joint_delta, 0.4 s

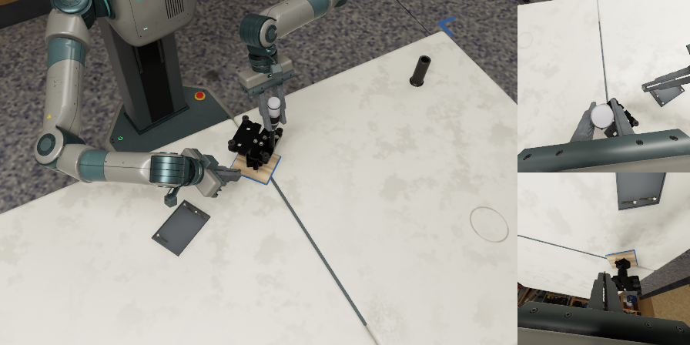R joints 73 36 -55 81 -76 83 -50, 698 -131 929, 0 68 -73, -100 -2 -1, 4. L joints 100 18 -79 93 -99 97 -111, 673 18 1018, 34 -3 -94, -9 -100 0, 33. Torso joints 583. Base. Camera 1322 -527 2128, -42 32 -85, 59 81 1

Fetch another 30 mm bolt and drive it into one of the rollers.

R506492502500503496521496 L496501498502498497500485 B500500500
